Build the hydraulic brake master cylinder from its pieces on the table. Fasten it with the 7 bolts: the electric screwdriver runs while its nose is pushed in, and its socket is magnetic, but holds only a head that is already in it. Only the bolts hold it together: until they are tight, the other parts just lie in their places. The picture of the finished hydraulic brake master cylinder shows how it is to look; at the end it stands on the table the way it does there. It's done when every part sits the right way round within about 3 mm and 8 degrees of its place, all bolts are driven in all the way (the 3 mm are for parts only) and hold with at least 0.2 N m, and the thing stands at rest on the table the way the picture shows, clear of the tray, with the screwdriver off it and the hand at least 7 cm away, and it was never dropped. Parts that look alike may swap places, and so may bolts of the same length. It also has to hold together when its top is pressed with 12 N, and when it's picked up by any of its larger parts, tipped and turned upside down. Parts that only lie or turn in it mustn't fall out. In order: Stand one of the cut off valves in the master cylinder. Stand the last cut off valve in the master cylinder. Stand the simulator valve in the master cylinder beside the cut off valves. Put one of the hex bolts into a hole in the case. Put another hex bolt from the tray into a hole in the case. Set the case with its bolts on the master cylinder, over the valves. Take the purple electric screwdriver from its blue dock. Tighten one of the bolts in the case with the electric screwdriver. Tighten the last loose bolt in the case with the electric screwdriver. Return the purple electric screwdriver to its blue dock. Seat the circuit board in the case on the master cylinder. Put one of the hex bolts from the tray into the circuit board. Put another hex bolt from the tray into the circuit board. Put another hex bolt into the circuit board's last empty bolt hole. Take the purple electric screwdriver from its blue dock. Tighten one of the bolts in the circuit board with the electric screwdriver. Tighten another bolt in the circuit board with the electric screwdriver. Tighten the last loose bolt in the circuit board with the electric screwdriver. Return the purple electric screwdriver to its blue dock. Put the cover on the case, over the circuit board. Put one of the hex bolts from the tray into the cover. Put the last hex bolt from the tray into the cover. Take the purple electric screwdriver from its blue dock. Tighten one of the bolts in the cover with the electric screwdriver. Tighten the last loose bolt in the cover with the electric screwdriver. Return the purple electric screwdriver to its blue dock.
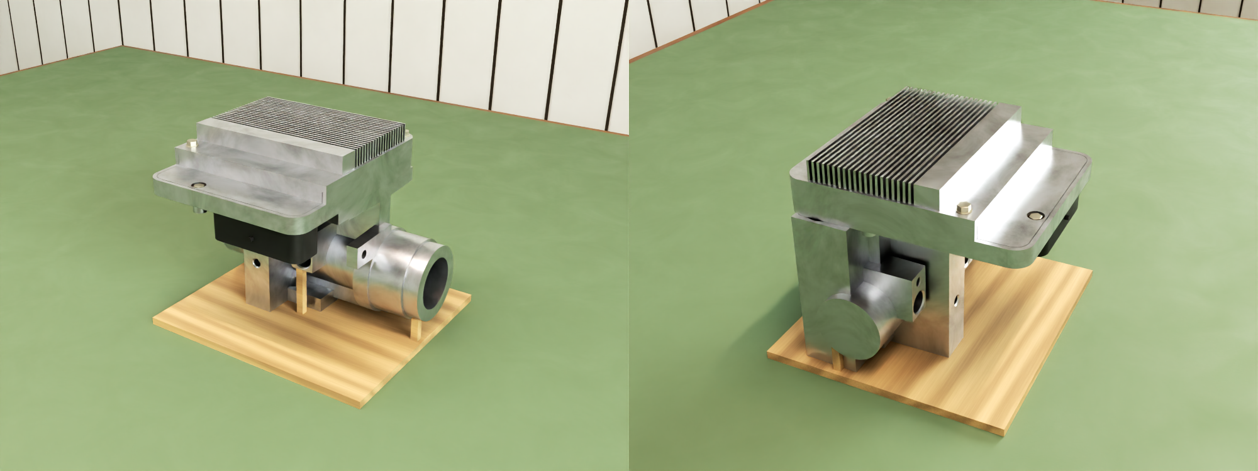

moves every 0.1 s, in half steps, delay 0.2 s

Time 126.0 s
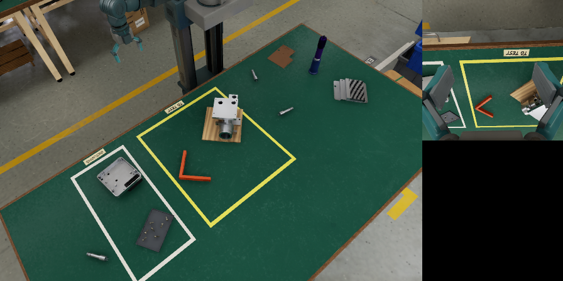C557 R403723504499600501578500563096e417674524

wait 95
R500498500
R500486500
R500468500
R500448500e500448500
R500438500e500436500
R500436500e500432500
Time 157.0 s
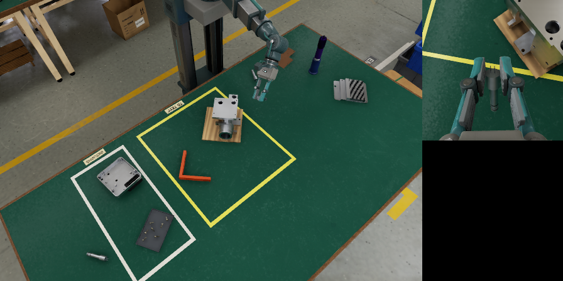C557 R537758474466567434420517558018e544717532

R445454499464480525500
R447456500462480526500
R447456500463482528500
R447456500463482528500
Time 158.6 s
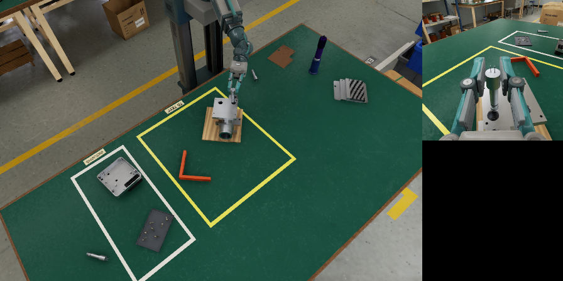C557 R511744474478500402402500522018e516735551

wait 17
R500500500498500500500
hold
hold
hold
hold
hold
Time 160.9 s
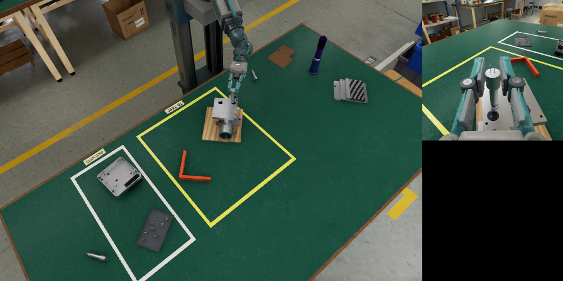C557 R511744474478499402402500522018e516736551

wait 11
R500500502
R505506505500502500500
R509512506
R509526506
R505538503
R502544502
R500540500
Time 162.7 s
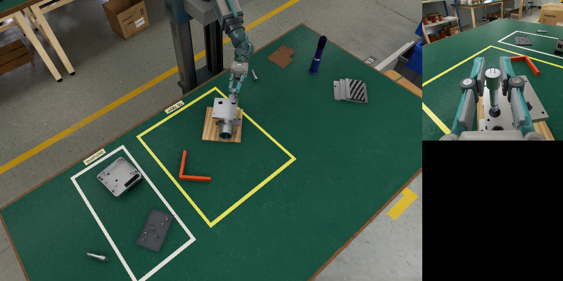C557 R513745475477499403403500523018e517737552

hold
R500512500
hold
hold
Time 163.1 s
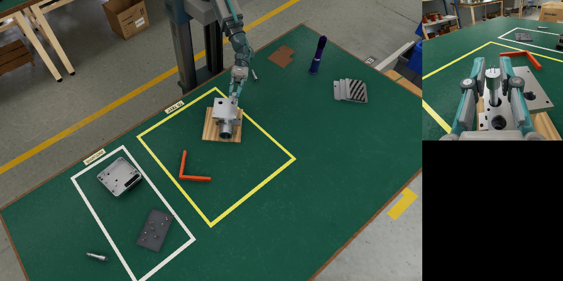C557 R513752475477499403403500523018e518742552

hold
R500500500
hold
R500502500
hold
R498502500
R498502500
R498504500
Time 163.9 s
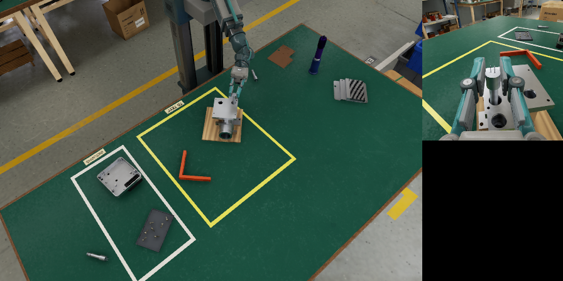C557 R513752475477499403403500523018e518743552

R500504500
R500504500
R500504500
R500504500502500498500
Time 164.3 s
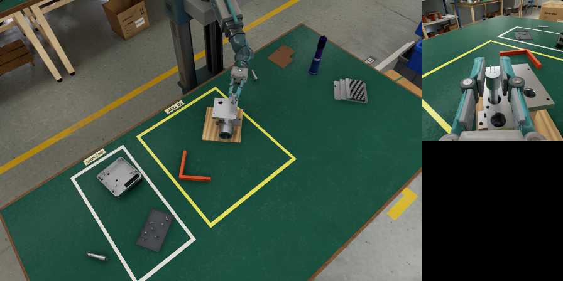C557 R513753475477499403403500523018e518743552

R500504498
R498504498
R498504500
R498506498
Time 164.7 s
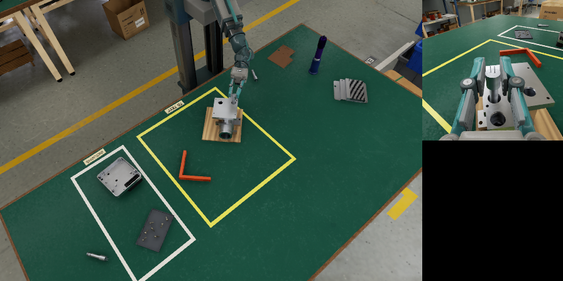C557 R513754475477500403403500523018e518743552

hold
R500500500
hold
hold
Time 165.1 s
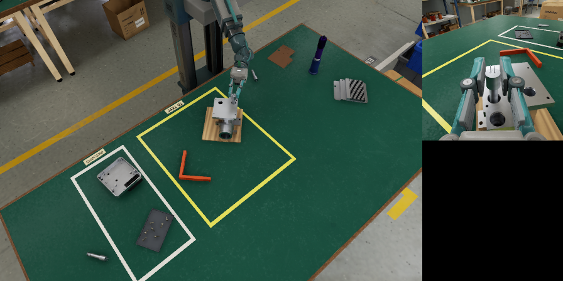C557 R512754475477500403403501523018e517744551

hold
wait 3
R500502500
R500504500
R500506500
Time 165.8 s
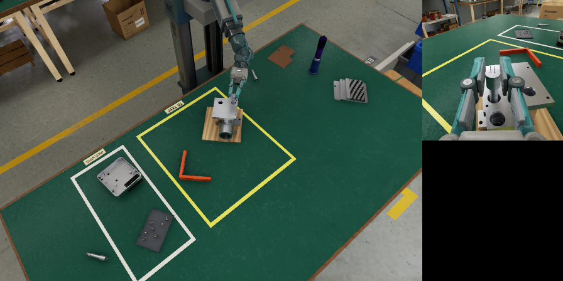C557 R512754475477500403403501523018e517743552

R500508500
R500510500
R500510498
R500512498
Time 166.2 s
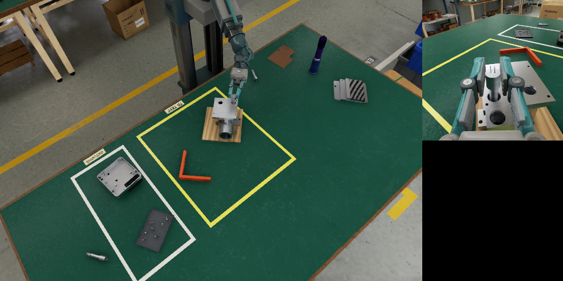C557 R512755475477500403403501523018e517744551

R500514500
R500516500
R498516500
R498514500
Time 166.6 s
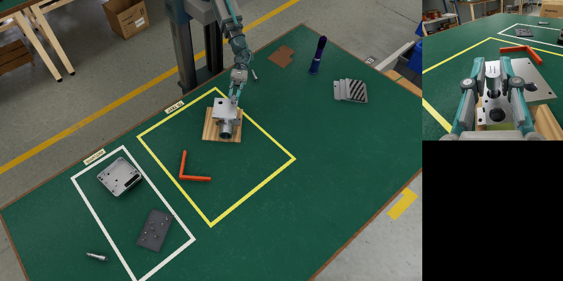C557 R512757475477500403403501523018e518746551

R498514500
R500516500
R500518498
R500516498
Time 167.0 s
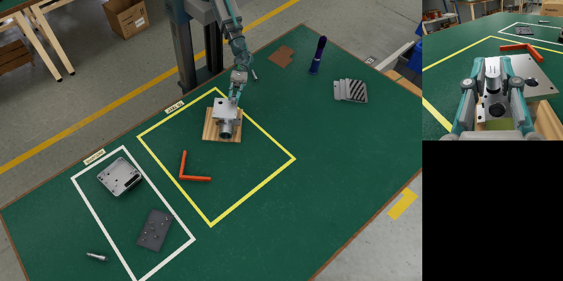C557 R512759475477500403403501523018e517748551

R500516498
R500500498
hold
hold
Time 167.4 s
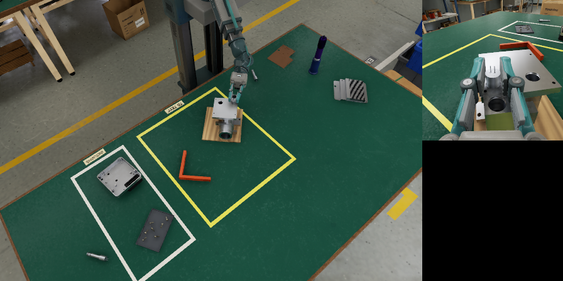C557 R512761476477500403403501523018e518750551

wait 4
R500498498
R502500500
R502502502
R501504504
R499504504
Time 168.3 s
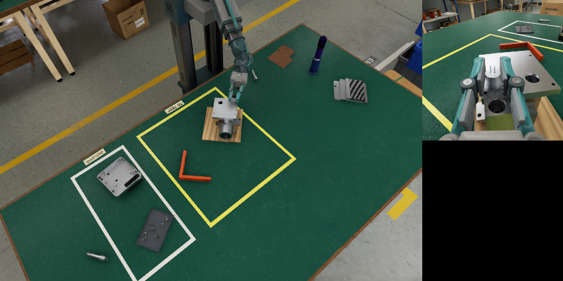C557 R512761475477501403403501523018e518749551

R496504503
R494502501
R494502499
R495502497
